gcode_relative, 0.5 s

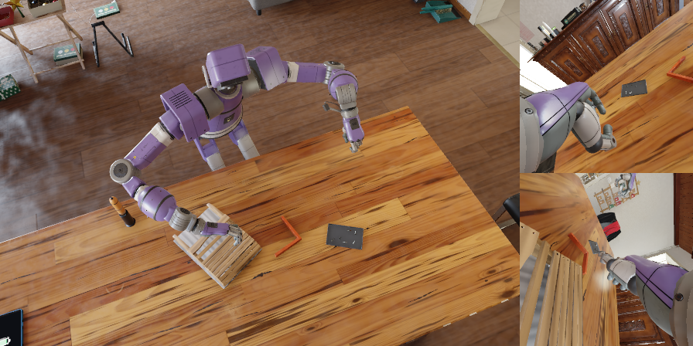R 504 -307 904, 58 1 -81, 30 92 23, 0, tips 65 96 79, 23 81 105, 5 84 111, -13 78 106. L 482 300 1023, 0 0 -100, -97 26 0, 13, tips 17 -27 106, 18 -67 108, 7 -44 74, -10 -40 66. Base. Camera 1140 -474 2397, -47 25 -84, 57 82 -7

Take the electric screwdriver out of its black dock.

T1 G91 G1 X-19.6 Y-15.0 Z5.2 A-12.8 B-13.5 C7.6 S0.0
T2 G91 G1 X0.0 Y0.0 Z0.0 A0.0 B0.0 C0.0 S12.6
